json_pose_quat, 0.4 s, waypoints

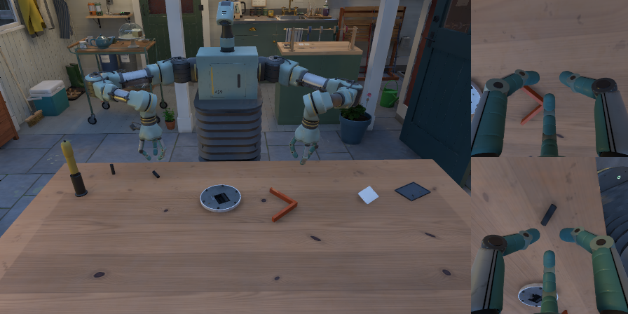R 366 -308 864, 0 0 -100, -59 81 0, 33, tips 0 -24 146, 21 12 146, -21 12 147. L 451 292 898, -13 -7 -99, -42 91 -1, 33, tips 0 24 147, 21 -12 147, -21 -13 147. Base. Camera 1532 41 1545, -86 -1 -51, 0 100 -1
{"right": {"position": [0.366, -0.308, 0.864], "rotation": [0.002, 0.308, -0.951, -0.001], "gripper": 0.033, "thumb": [0.000, -0.024, 0.146], "index": [0.021, 0.012, 0.146], "middle": [-0.021, 0.012, 0.147]}, "left": {"position": [0.451, 0.292, 0.898], "rotation": [0.073, 0.216, -0.973, 0.020], "gripper": 0.033, "thumb": [0.000, 0.024, 0.147], "index": [0.021, -0.012, 0.147], "middle": [-0.021, -0.013, 0.147]}, "base": [0.000, 0.000, 0.000]}

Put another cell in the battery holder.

{"right": {"position": [0.366, -0.306, 0.776], "rotation": [0.000, 0.308, -0.951, -0.001], "gripper": 0.034, "thumb": [0.000, -0.025, 0.147], "index": [0.022, 0.013, 0.146], "middle": [-0.022, 0.012, 0.146]}, "left": {"thumb": [0.000, 0.025, 0.147]}}
